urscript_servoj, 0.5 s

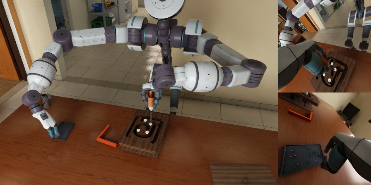R joints 126 63 -124 72 -36 48 102, 766 -516 29, 0 0 -100, 51 86 0, 5, tips 24 40 133, 27 76 135, 8 55 92. L joints 118 40 -82 106 -59 79 118, 602 35 251, 1 2 -100, 59 81 2, 24, tips 21 -37 153, 34 -81 154, 9 -83 154. Torso joints 395. Base. Camera 1540 242 971, -79 -23 -56, -27 96 -2
servoj([2.1955, 1.1032, -2.1565, 1.2483, -0.6330, 0.8430, 1.7732]) # right
rq_move(243) # right
set_thumb([0.024, 0.040, 0.133]) # right
set_index([0.027, 0.076, 0.135]) # right
set_middle([0.008, 0.055, 0.092]) # right
servoj([2.0602, 0.7065, -1.4349, 1.8435, -1.0218, 1.3790, 2.0569]) # left
rq_move(203) # left
set_thumb([0.021, -0.037, 0.153]) # left
set_index([0.034, -0.081, 0.154]) # left
set_middle([0.009, -0.083, 0.154]) # left
set_torso([0.395])
set_base([0.000, 0.000, 0.0000])

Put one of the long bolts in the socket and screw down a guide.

set_middle([0.008, 0.055, 0.093]) # right
servoj([2.0571, 0.7035, -1.4361, 1.8463, -1.0260, 1.3737, 2.0602]) # left
rq_move(235) # left
set_thumb([0.024, -0.062, 0.145]) # left
set_index([0.031, -0.069, 0.151]) # left
set_middle([0.009, -0.070, 0.149]) # left
set_base([0.000, 0.000, -0.0006])
